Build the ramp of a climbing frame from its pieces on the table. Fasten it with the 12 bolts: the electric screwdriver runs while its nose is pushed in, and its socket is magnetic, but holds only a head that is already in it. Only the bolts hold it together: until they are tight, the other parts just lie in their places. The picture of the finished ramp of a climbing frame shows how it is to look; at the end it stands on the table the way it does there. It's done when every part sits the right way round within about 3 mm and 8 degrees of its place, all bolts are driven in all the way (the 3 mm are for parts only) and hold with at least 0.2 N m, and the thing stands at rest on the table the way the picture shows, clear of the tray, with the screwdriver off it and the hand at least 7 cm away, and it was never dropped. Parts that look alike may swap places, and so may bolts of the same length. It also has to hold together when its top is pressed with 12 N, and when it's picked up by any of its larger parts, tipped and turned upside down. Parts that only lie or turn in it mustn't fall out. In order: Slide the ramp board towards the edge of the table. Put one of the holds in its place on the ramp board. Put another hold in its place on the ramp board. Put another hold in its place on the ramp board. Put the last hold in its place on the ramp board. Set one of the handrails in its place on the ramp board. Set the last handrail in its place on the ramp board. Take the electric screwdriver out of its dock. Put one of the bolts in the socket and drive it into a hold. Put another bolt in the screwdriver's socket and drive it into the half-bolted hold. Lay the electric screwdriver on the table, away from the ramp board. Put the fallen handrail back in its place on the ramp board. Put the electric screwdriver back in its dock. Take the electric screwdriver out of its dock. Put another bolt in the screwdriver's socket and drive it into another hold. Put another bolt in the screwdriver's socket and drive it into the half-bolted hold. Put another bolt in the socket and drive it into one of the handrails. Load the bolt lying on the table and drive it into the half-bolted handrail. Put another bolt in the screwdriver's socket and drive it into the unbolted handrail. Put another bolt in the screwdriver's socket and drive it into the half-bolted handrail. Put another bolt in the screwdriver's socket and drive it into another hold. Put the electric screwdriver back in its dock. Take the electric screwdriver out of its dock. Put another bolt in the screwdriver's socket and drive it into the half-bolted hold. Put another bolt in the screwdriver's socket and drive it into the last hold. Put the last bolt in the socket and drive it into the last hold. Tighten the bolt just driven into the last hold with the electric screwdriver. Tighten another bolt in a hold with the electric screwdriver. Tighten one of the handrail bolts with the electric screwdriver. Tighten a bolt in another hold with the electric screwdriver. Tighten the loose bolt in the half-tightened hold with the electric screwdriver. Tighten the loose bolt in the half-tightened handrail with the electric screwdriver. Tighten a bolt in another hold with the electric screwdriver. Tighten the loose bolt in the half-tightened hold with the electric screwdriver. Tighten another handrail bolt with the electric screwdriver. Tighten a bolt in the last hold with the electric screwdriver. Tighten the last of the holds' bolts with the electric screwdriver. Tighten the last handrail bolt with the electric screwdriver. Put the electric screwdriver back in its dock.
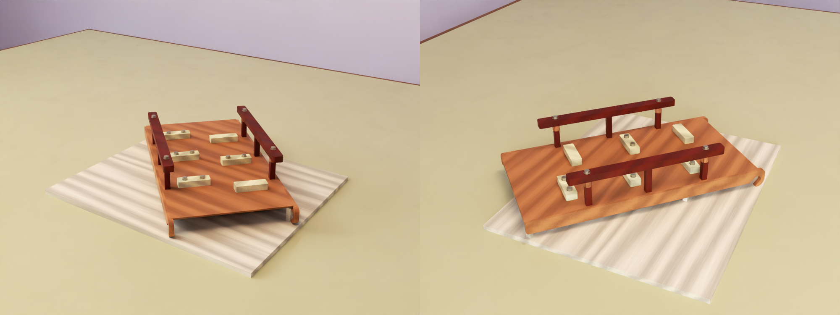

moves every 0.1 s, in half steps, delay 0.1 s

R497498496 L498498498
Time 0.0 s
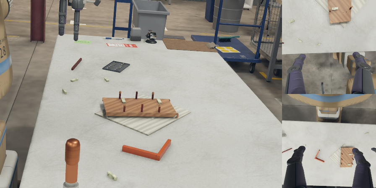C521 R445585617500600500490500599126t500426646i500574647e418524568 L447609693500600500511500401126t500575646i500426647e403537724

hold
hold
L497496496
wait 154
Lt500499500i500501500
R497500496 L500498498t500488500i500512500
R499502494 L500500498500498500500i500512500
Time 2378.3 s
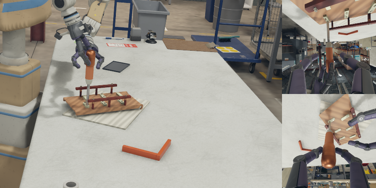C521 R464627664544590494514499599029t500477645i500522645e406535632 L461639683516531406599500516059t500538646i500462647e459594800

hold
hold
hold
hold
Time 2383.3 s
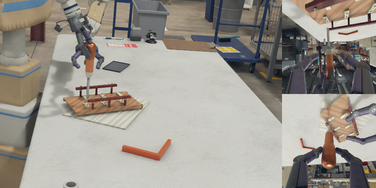C521 R463620664544590494514499599029t500477645i500522645e403531632 L461639683516531406599500516059t500538646i500462647e459594800

R491500518 L492496534e509490525
R485502527 L489496559500504500500
R485502527 L487496574500506500500
R488500521 L486496574498506500500
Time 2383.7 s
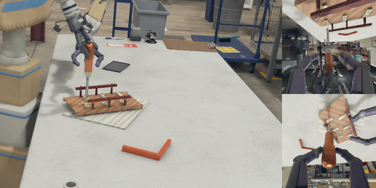C521 R462621668544590494514499599029t500477645i500522645e405530634 L460639692514532406599500515059t500538646i500462647e460593806

R494498509 L488494553498504500500
L491498530
L494498511500502500500
hold
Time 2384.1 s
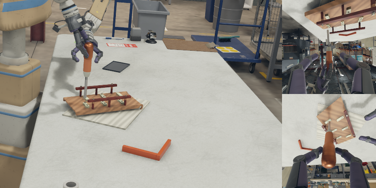C521 R461622670544590494514500599029t500477645i500522645e406530635 L458638701512531406599500512059t500538646i500462647e462592816

hold
hold
hold
hold
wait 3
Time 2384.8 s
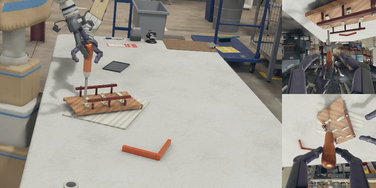C521 R461622670544590494514500599029t500477645i500522645e406530635 L458639701511531406599500512059t500538646i500462647e462592816

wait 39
R497496505498500500500
R500496510494500501500
R503498524486500501500
R504500540478500502500e553484586
R505504550472500503500
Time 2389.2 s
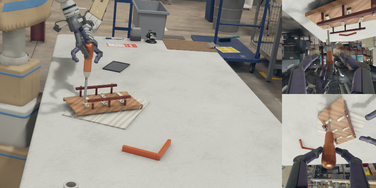C521 R461622670543590492514502599029t500477645i500522645e410529639 L458639701511531406599500512059t500538646i500462647e462592816

R506506554468500504500
R503508550470500504500
R502506544472500503500
R499504529482500501500
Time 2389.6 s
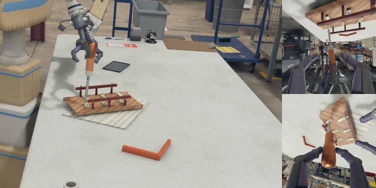C521 R463624681541587472513525596029t500477645i500522645e421528663 L458639701511531406599500512059t500538646i500462647e462592816

R497502515490500502500
R497498505496500501500
hold
hold
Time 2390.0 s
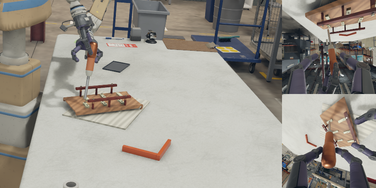C521 R463625685539585464513534593029t500477645i500522645e424530673 L458638701511531406599500512059t500538646i500462647e462592816

hold
hold
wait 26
R498498498
R498500498
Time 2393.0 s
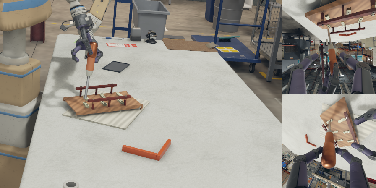C521 R463625685539585464513533593029t500477645i500522645e424530674 L458639701511531406599500512059t500538646i500462647e462592816

R498504498
R496506501
R496508503
R498506502
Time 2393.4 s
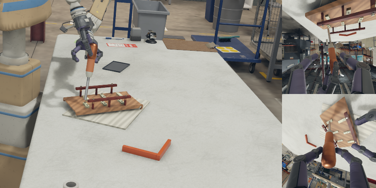C521 R463626684539585464513533593029t500477645i500522645e425531673 L458639701511531406599500512059t500538646i500462647e462592816

R498504502
R496502501e501500504
R495498497502500498500
R495494483510500498500t500522491
